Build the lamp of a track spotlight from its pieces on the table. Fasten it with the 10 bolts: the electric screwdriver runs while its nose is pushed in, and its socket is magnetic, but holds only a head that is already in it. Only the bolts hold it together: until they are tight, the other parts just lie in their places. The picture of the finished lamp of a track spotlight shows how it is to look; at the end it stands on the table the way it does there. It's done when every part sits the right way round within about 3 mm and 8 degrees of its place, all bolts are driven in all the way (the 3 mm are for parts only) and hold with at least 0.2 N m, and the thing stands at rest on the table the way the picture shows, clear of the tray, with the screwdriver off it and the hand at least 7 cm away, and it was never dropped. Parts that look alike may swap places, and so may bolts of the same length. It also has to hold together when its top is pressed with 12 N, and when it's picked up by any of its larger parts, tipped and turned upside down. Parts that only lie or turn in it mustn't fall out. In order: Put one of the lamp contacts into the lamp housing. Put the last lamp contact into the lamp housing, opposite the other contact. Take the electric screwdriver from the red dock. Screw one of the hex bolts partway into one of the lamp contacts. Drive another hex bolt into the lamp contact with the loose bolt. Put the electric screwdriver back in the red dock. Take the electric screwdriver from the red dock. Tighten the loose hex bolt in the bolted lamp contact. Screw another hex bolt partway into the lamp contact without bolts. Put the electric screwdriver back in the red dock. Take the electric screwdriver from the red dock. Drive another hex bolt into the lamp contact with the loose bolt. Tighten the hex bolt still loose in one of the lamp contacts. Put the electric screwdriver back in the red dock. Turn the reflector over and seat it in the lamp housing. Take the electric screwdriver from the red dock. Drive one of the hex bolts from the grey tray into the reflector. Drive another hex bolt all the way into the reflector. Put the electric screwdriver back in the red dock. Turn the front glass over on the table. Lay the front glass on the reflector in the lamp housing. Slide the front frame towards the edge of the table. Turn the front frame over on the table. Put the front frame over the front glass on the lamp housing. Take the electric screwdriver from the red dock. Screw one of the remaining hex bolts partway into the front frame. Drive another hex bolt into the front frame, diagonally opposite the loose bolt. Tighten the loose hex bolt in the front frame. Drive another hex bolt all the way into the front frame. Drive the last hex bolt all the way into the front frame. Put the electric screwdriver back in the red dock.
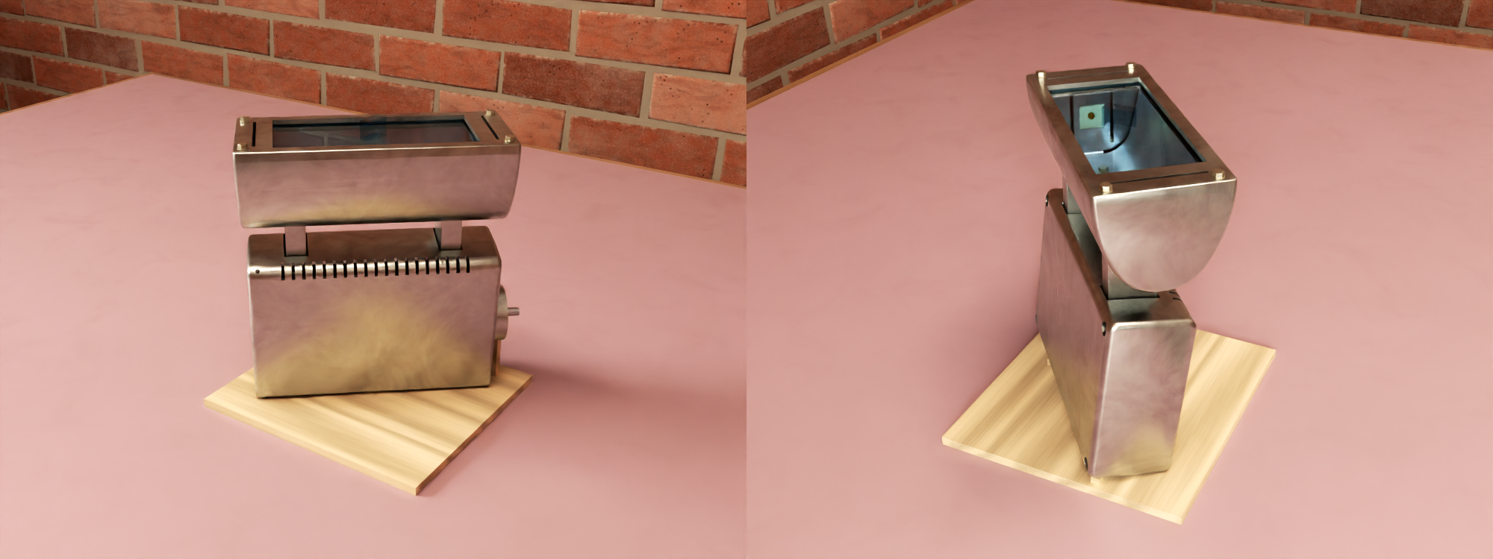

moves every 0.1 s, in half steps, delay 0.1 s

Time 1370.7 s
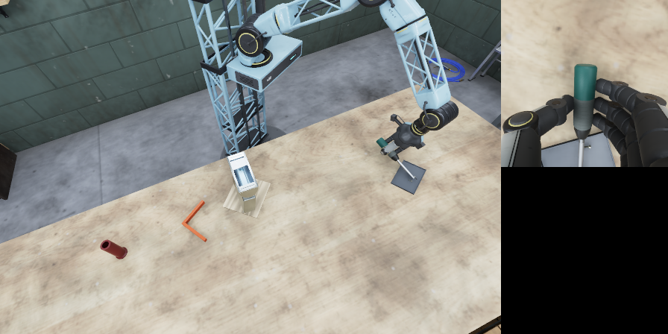C555 R633723422484595526585500553026t500474675i530523678m500523678r470523678e592582475

R495486510500502500500
R498486518
R505490526500506500500
R507494529500508500500
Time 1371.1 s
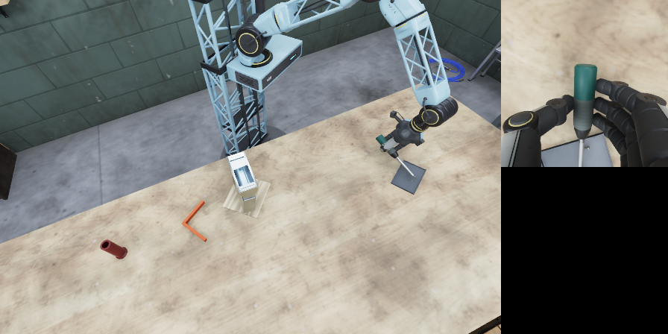C555 R633721425484595526586500551026t500474675i530523678m500523678r470523678e591579477

R508498523500506500500
R507498516500504500500
R503498509
R500498503500502500500
